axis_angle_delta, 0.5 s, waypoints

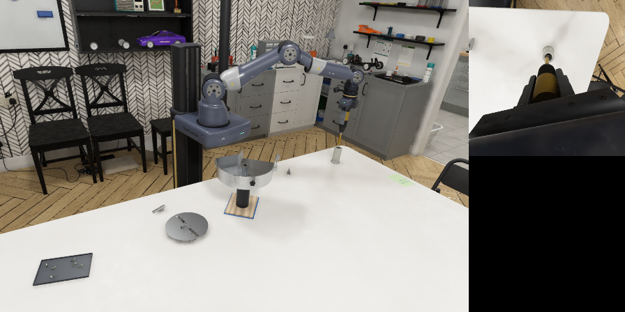R 465 508 235, 0 0 -100, -14 99 0, 36. Base. Camera 1180 -896 776, -65 61 -46, 66 75 5

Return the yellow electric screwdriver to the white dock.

position: 0.4 0.4 -7.8; rotation: 0.93 -0.08 0.35 0.2; gripper: 0.0
base: 0.0 0.0 0.0
